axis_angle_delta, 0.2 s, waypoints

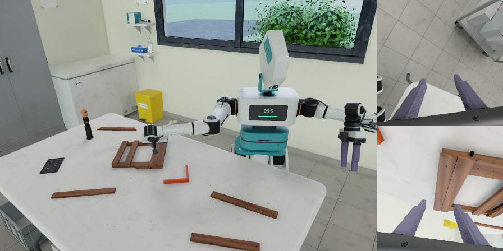R 268 -604 111, -71 -7 -70, 12 -99 -2, 66. L 457 328 144, 34 -1 -94, 93 17 33, 66. Base. Camera 1559 -218 875, -89 -14 -44, -14 99 -4

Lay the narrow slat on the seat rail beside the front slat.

right position: 0.0 0.0 0.0
left position: 0.0 0.0 0.0
base: 0.0 0.0 -0.1
